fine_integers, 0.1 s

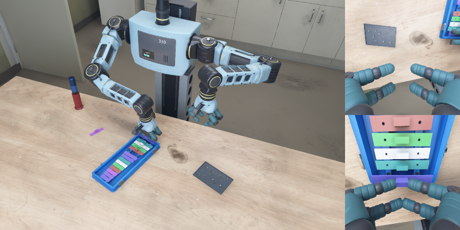R 364 90 33, -14 3 -99, -21 -98 0, 13, tips 19 -15 108, 19 14 108, -19 6 107, -19 -6 107. L 363 341 231, 0 0 -100, -18 -98 0, 23, tips 19 20 109, 19 -20 109, -19 -20 109, -19 20 109. Base. Camera 1151 544 987, -68 -29 -67, -42 91 3
36389,8962,3349,-31004,3213,2300,1294,1855,-1513,10791,1857,1400,10769,-1857,589,10715,-1857,-598,10730,36268,34063,23074,31259,-2850,-9,2302,1854,1953,10925,1857,-1969,10902,-1857,-1998,10873,-1857,1972,10910,0,0,0

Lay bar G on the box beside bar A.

36261,8852,2021,-30841,3332,2638,0,1855,-1176,10613,1857,931,10495,-1857,233,10420,-1857,-233,10413,36275,34035,23078,31275,-2852,-15,2301,1854,1949,10931,1857,-1934,10910,-1857,-2021,10884,-1857,1948,10854,-5,10,0
